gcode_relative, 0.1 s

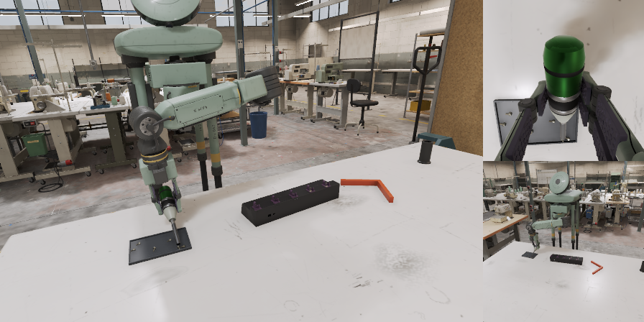R 558 -143 65, -12 9 -99, 5 100 9, 37. Base. Camera 1264 -205 429, -87 36 -34, 40 92 -6

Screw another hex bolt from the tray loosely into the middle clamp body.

G91 G1 X-2.7 Y0.2 Z-0.4 A-3.3 B0.1 C1.6 S20.3
